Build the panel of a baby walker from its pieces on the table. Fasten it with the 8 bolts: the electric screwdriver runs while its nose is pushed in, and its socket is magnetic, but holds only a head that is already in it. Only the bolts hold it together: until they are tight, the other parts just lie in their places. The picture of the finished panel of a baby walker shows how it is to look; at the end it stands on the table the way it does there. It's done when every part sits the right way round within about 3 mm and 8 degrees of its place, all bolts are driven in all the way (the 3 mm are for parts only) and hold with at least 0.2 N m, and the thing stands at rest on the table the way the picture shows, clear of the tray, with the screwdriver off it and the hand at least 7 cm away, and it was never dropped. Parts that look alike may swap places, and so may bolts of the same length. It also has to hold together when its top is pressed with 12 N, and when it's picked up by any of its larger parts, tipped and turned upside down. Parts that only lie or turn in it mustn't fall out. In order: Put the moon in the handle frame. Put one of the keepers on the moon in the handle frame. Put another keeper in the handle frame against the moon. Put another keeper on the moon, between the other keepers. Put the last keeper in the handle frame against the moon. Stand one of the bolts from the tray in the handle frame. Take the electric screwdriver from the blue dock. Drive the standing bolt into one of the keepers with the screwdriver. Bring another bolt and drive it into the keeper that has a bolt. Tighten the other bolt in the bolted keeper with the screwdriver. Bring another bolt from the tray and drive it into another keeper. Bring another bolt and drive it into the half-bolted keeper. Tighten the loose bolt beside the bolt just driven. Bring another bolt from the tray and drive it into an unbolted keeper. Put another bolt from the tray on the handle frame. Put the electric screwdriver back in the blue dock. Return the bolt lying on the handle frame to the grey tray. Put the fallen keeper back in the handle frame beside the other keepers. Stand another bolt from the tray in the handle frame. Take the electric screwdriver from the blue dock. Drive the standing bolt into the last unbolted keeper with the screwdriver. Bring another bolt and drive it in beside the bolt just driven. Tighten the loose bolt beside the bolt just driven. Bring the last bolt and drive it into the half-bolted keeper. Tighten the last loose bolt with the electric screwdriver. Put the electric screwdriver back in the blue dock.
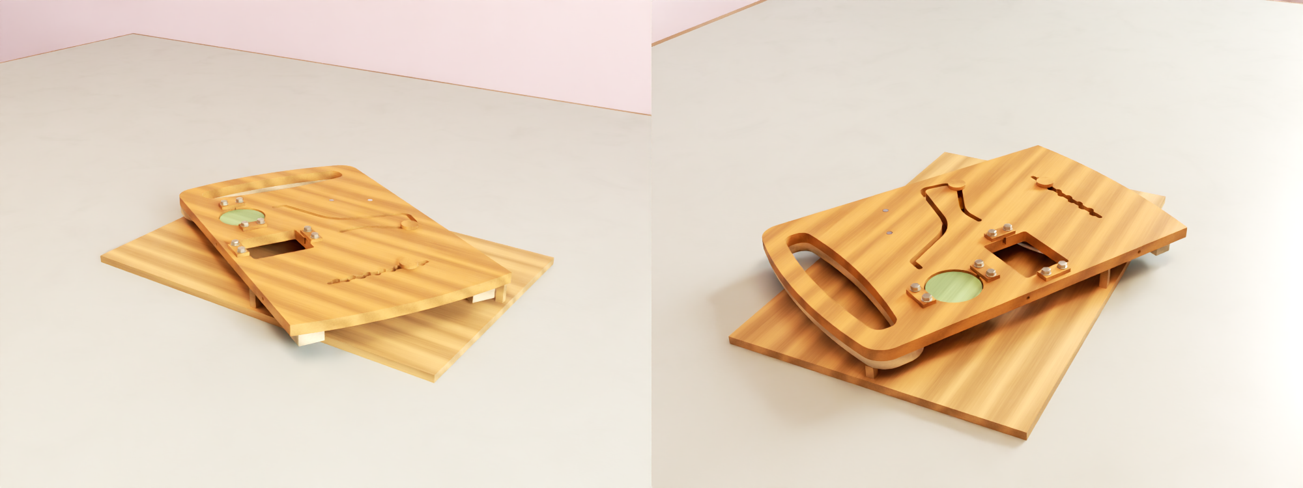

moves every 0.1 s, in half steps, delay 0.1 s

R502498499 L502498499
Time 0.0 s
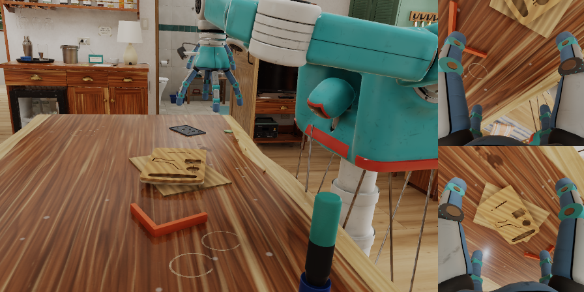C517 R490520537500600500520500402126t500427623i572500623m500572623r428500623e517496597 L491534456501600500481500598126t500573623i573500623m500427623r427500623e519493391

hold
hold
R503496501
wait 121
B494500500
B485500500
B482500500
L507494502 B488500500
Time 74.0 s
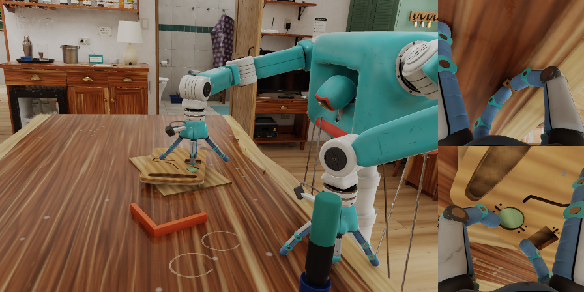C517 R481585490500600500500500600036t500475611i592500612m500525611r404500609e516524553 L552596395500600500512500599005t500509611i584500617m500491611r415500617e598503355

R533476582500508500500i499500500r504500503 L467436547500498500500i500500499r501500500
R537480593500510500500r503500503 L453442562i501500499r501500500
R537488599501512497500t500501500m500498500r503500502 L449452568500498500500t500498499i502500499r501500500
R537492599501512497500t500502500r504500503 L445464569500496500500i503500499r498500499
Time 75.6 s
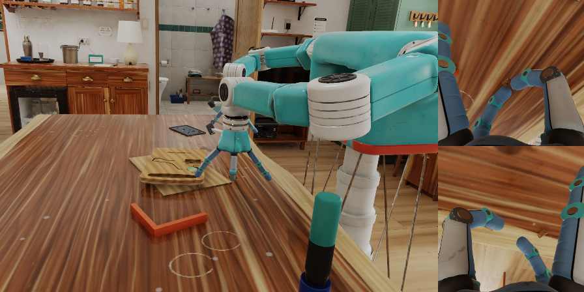C517 R512581571500600500535500594026t500480611i590500614m500519611r406500611e544516635 L505580452501600500504500600004t500509611i586500616m500491611r410500614e542521390

R530514577500506500500r498500498 L438502575
R523510558500504500500r498500498 L440510573500498500500
R514506537 L440518573500498500500
R509502520500502500500r498500498 L444524567501498502500
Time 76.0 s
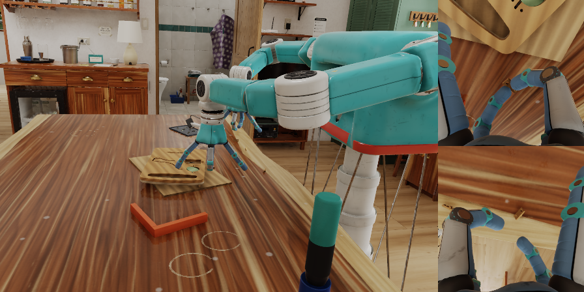C517 R518585587500600500539500592026t500480612i590500614m500520611r407500611e558508644 L491581469501600500502500600004t500509611i586500616m500491611r409500613e533522410

Rr498500498 L453524556
Rr498500498 L467518540
Rr496500496 L481510525501498502500
L491504511
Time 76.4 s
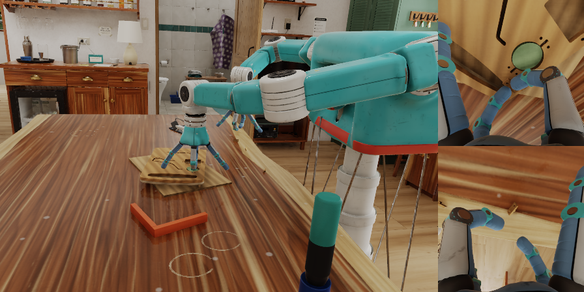C517 R519585590500600500540500592026t500480612i590500614m500520611r409500613e560507645 L481587481501600500501500600004t500509611i586500616m500491611r409500613e529524429

hold
hold
hold
hold
hold
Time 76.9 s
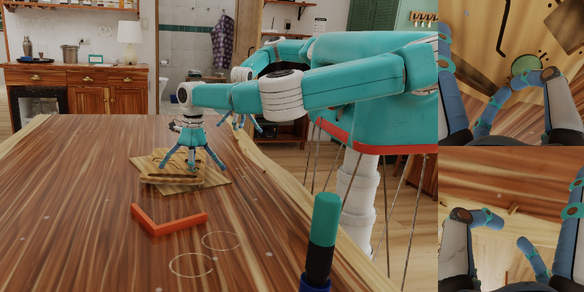C517 R519585590500600500540500592026t500480612i590500614m500520611r408500612e560507645 L479588483500600500500500600004t500509611i586500616m500491611r409500613e529524431

hold
hold
Lt500498499
hold
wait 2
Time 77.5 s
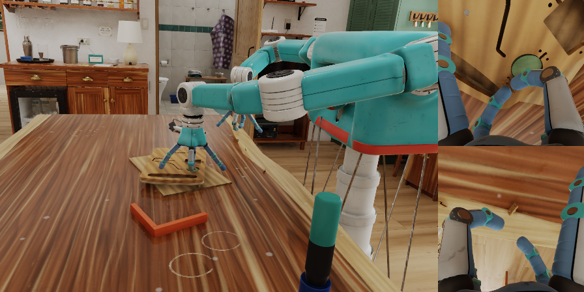C517 R519585590500600500540500592026t500480612i590500614m500520611r408500612e560507645 L480588483500600500500500600004t500509611i586500616m500491611r409500613e529524431

hold
hold
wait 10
L501498502
L501504504i501500499
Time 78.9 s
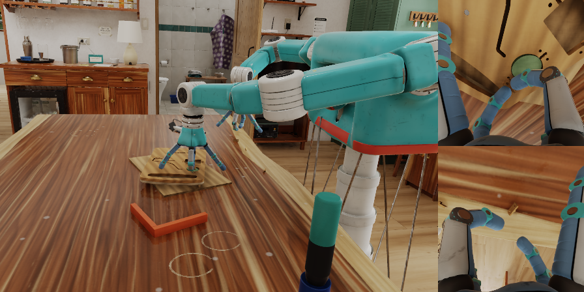C517 R519585590500600500540500592026t500480612i590500614m500520611r408500612e560507645 L479588483500600500500500600004t500509611i586500616m500491611r409500613e529524431

L501506504i502500499r499500499
L500504500
L500502500i502500499
hold
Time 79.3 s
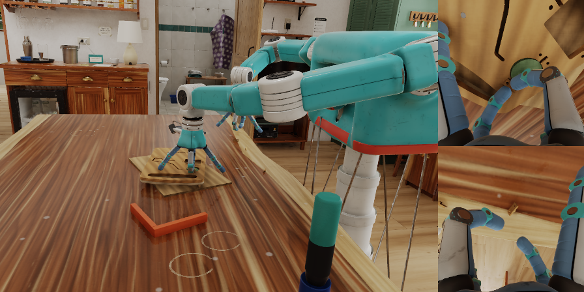C517 R519585590500600500540500592026t500480612i590500614m500520611r408500612e560507645 L479589483500600500500500600004t500509611i588500615m500491611r410500614e530525432

Lt500499499m500502499r497500498
Li501500499
hold
hold
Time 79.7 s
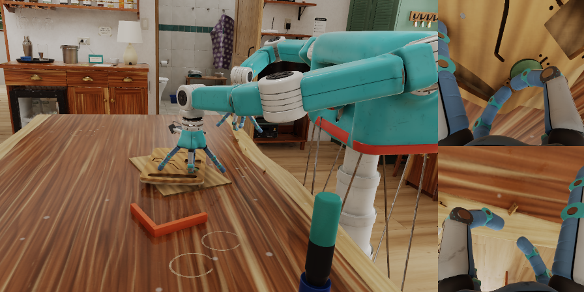C517 R519585590500600500540500592026t500480612i590500614m500520611r408500612e560507645 L479590483500600500500500600004t500509611i589500614m500491611r408500613e530525432

hold
L502498499
L504500499
L506500498
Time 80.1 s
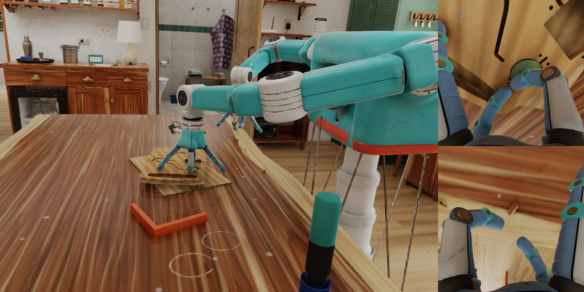C517 R519585590500600500540500592026t500480612i590500614m500520611r408500612e560507645 L479590483500600500500500600004t500509611i589500614m500491611r408500612e530525432

L506500498
L506500498
L506500498
L506500498
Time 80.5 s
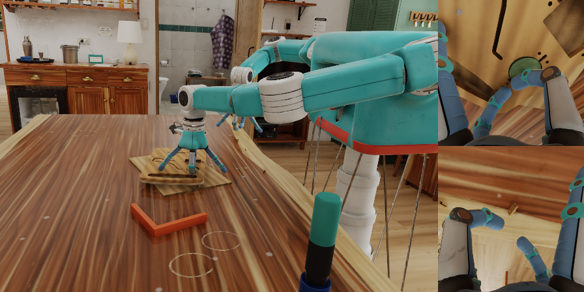C517 R519585590500600500540500592026t500480612i590500614m500520611r408500612e560507645 L480590483500600500500500600005t500509611i590500614m500491611r408500612e530525431

L506498498
hold
L503496501
L498496501
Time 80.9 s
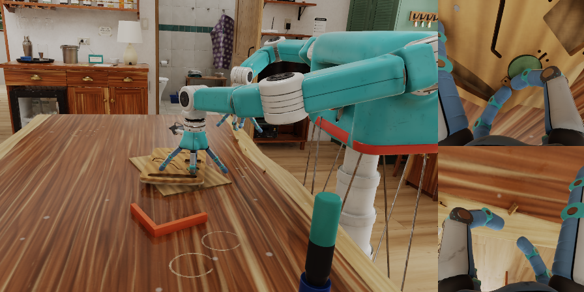C517 R519585590500600500540500592026t500480612i590500614m500520611r408500612e560507645 L481590483500600500500500600005t500509611i590500613m500491611r408500612e530525431

L496496501
L494498500
L493498498
hold
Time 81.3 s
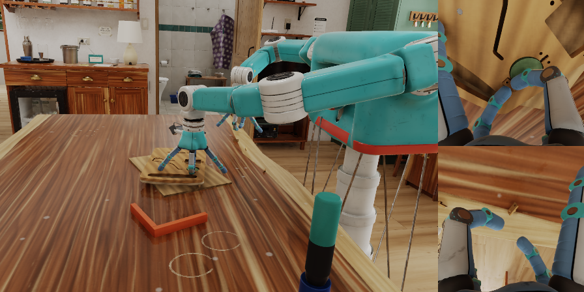C517 R519585590500600500540500592026t500480612i590500614m500520611r408500612e560507645 L480590483500600500500500600005t500509611i590500613m500491611r408500612e530525432

L501498496
L503498497t500499500m500501500
Lt500501500i499500500m500499500
Lt500502500i499500500m500497500
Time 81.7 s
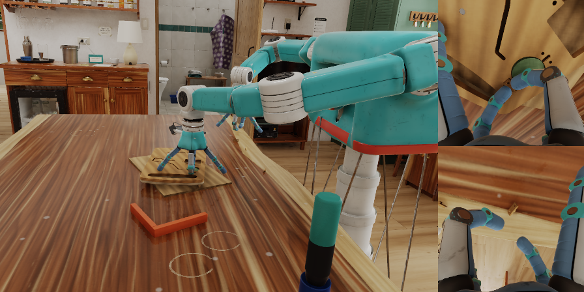C517 R519585590500600500540500592026t500480612i590500614m500520611r408500612e560507645 L480590483500600500500500600005t500509611i590500613m500491611r408500612e530525431

Lt500504500i501500500m500496500
Li499500501m500496500
Li499500501
hold
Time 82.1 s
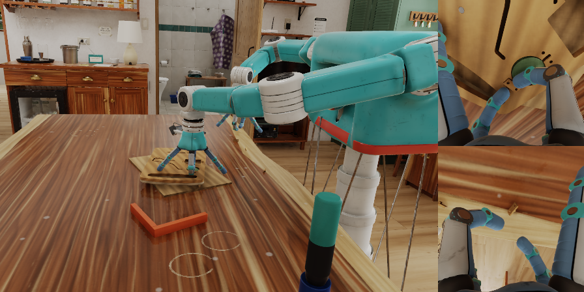C517 R519585590500600500540500592026t500480612i590500614m500520611r408500612e560507645 L480590482500600500500500600012t500513611i591500613m500488611r408500612e530525431

Lt500502500i499500500m500497500r499500499
L502492499i502500498r498500498
L503486501t500504500i504500497m500496500r497500497
L503482501r497500497
L501480502t500504500i503500498m500496500
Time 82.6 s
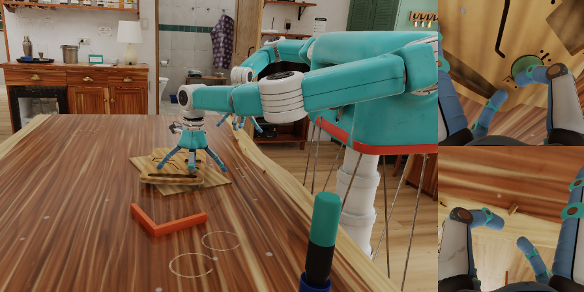C517 R519585590500600500540500592026t500480612i590500614m500520611r408500612e560507645 L480589483500600500500500600020t500517611i595500610m500483611r406500610e530524431

L501478502r498500499
L501480502
hold
L502492499
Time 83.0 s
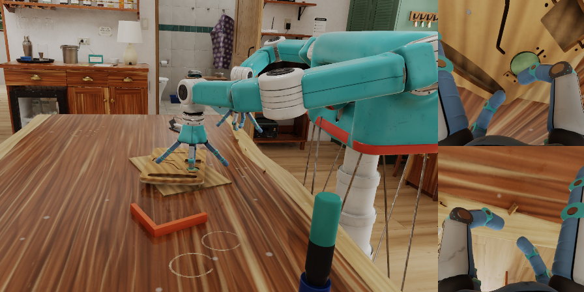C517 R519585590500600500540500592026t500480612i590500614m500520611r408500612e560507645 L480586483500600500500500600025t500519611i596500609m500481611r404500608e529523431

hold
hold
hold
hold
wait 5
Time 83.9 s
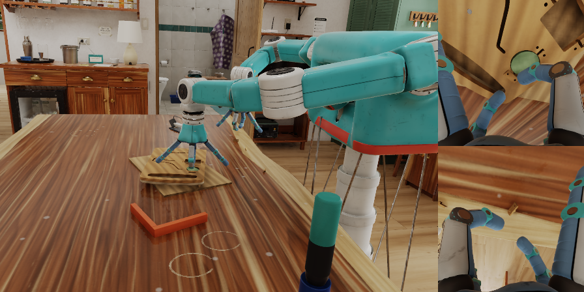C517 R519585590500600500540500592026t500480612i590500614m500520611r408500612e560507645 L480585483500600500500500600025t500519611i596500609m500480611r404500609e529523430

hold
hold
hold
hold
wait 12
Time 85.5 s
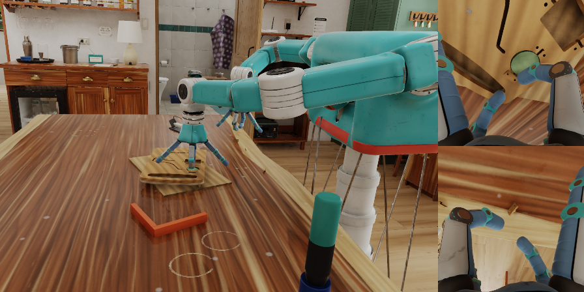C517 R519585590500600500540500592026t500480612i590500614m500520611r408500612e560507645 L480585483500600500500500600025t500519611i596500609m500480611r404500609e529523430

hold
hold
hold
hold
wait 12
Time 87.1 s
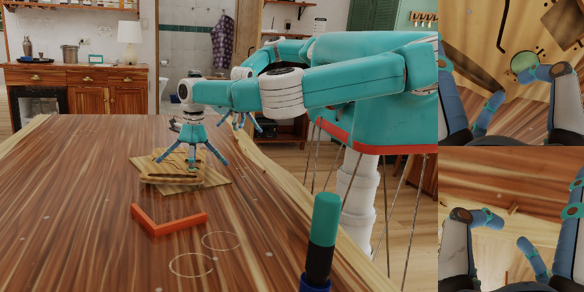C517 R519585590500600500540500592026t500480612i590500614m500520611r408500612e560507645 L480585483500600500500500600025t500519611i596500609m500480611r404500609e529523430

hold
hold
hold
hold
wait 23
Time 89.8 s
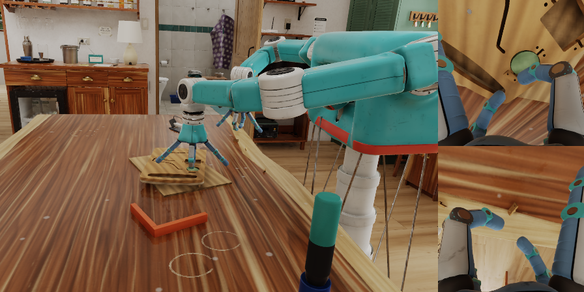C517 R519585590500600500540500592026t500480612i590500614m500520611r408500612e560507645 L480585483500600500500500600025t500519611i596500609m500480611r404500609e529523430

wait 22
R501502502500498500500
R499512504500494500500
R498522507500488500500
R496530508500484500500
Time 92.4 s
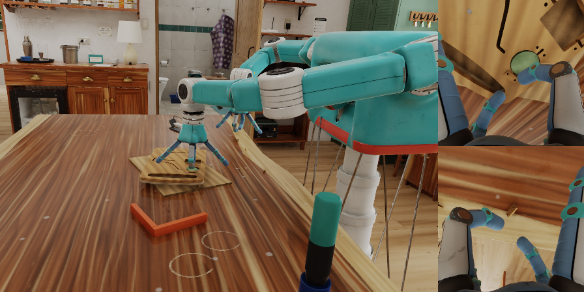C517 R519589591500600500536500593026t500480612i590500614m500520611r408500612e559509644 L480585483500600500500500600025t500519611i596500609m500480611r404500609e529523430

R496528508500484500500
R496522508500486500500
R499518504
R503514501501498502500
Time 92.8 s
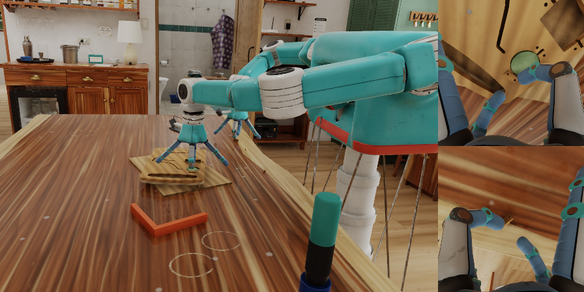C517 R518594592501600500527500596026t500480612i590500614m500520611r408500612e559511644 L480585483500600500500500600025t500519611i596500609m500480611r404500609e529523430

R503510501
R503506501
R501502504
R503500509
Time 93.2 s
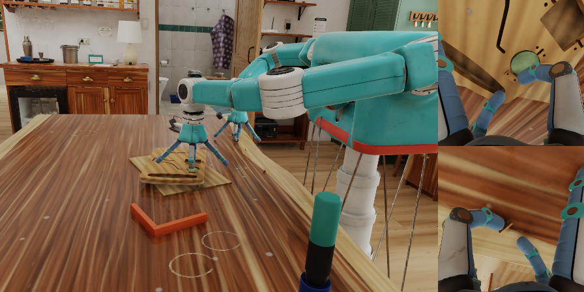C517 R518597592500600500527500596026t500480612i590500614m500520611r408500612e559513644 L480585483500600500500500600025t500519611i596500609m500480611r404500609e529523430

R504498511
R506496511
R505496509
R502496506
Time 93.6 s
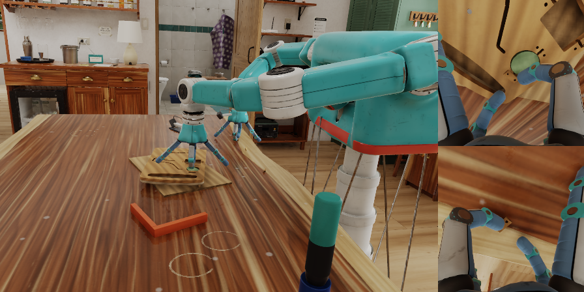C517 R519597595500600500527500596026t500480611i590500614m500520611r408500612e560512645 L480585483500600500500500600025t500519611i596500609m500480611r404500609e529523430

R499492498
R499490490
R499490485
R498492482
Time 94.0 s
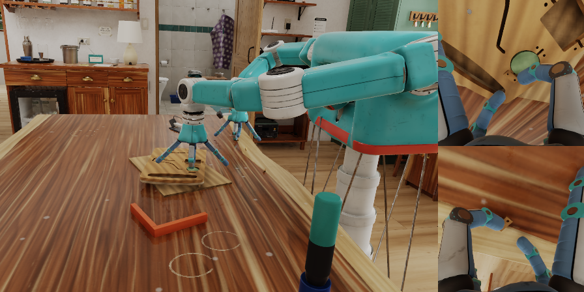C517 R518596593500600500527500596026t500480611i590500614m500520611r408500612e560512644 L480585483500600500500500600025t500519611i596500609m500480611r404500609e529523430

R498494486
hold
hold
hold
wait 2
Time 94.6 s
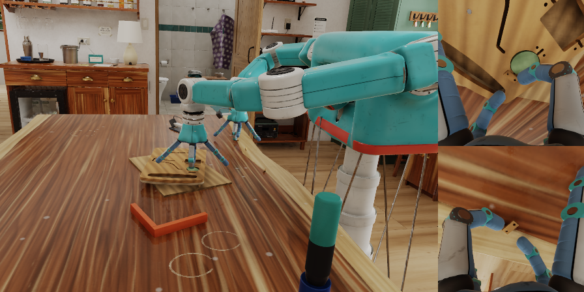C517 R518596591500600500527500596026t500480611i590500614m500520611r408500612e559513644 L480585483500600500500500600025t500519611i596500609m500480611r404500609e529523430

R502496499
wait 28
R500498500
R500506500
R500510500
R500508500
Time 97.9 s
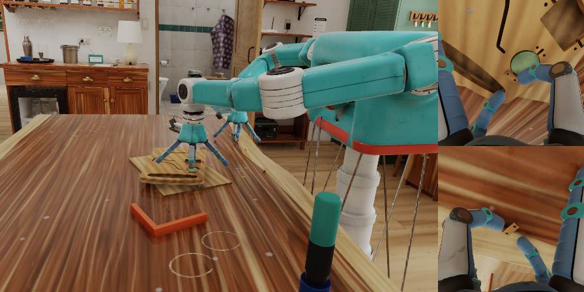C517 R518597591500600500527500596026t500480611i590500614m500520611r408500612e558514644 L480585483500600500500500600025t500519611i596500609m500480611r404500609e529523430

R503506501
R503504501
R503502501i505500496
Ri505500496
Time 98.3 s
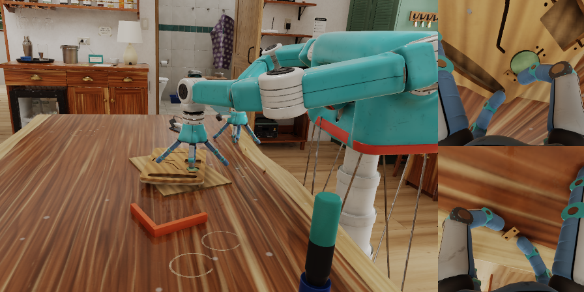C517 R518598591499600500526500596026t500480611i591500613m500520611r408500612e558515643 L480585483500600500500500600025t500519611i596500609m500480611r404500609e529523430

Ri505500496
Ri504500496
Ri502500498
hold
Ri502500498
R503498501
R503494501t500501500i502500498m500499500
R503492501t500505500m500495500
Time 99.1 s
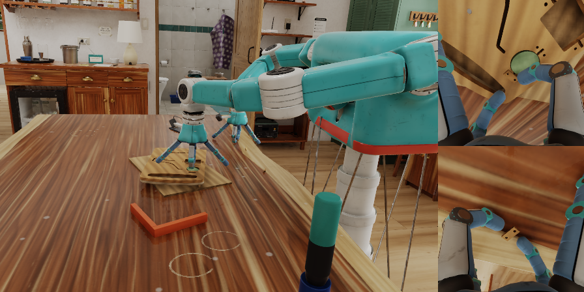C517 R518598591500600500527500596026t500480611i595500610m500520611r408500612e558515643 L480585483500600500500500600025t500519611i596500609m500480611r404500609e529523430

hold
Rt500504500i502500498m500495500
Rt500504500m500495500
Rt500504500m500495500
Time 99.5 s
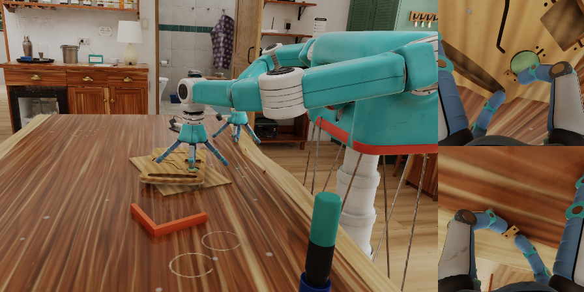C517 R518598591500600500527500596017t500485611i594500610m500515611r408500612e558515644 L480585483500600500500500600025t500519611i596500609m500480611r404500609e529523430

R502496499t500504500m500495500
Rt500504500m500495500
Rt500505500m500495500
Rt500503500m500497500
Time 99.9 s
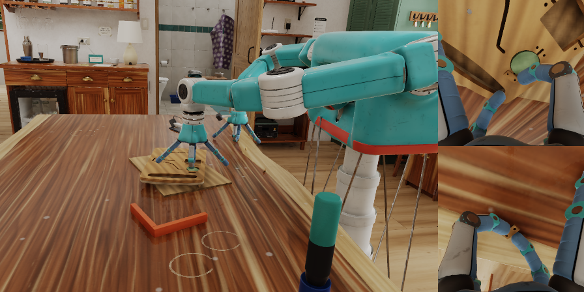C517 R518598591500600500527500596007t500490611i594500611m500510611r408500612e558515644 L480585483500600500500500600025t500519611i596500609m500480611r404500609e529523430

Rt500501498i502500498m500496497
Rt500503497i499500501m500494495r499500499
Ri497500503r502500501
Rt500504498i495500504m500494496r503500502
